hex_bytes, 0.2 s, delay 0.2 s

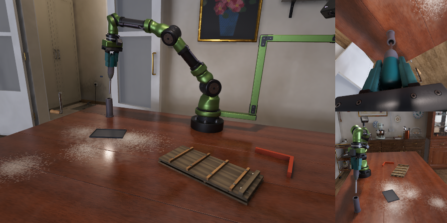R -302 65 1124, -15 98 16, -70 1 -71, 34. Camera 371, 1 27 96, 100 -3 0

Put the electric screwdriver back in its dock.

8098068C3800800800BF2
